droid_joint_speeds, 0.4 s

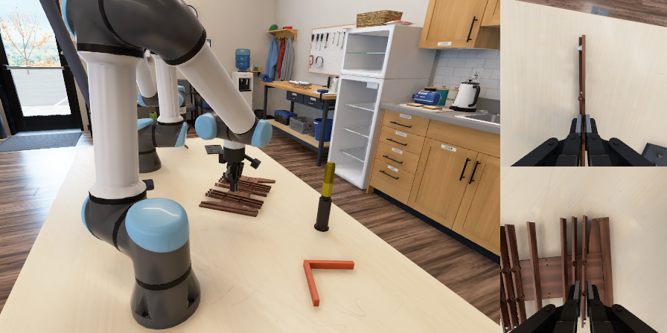R joints 34 6 126 133 90 79, 344 -63 81, 0 0 -100, -71 -71 0, 8. L joints -74 -3 142 139 90 -155, 281 705 51, 0 1 -100, 99 16 0, 3. Camera 38 -926 521, 36 85 -37, 92 -38 3

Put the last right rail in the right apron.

[-0.37, -0.26, -0.15, -0.38, 0.01, -0.78, 0.44, 0.17, -0.48, 0.07, -0.41, -0.01, 0.30, 1.00]
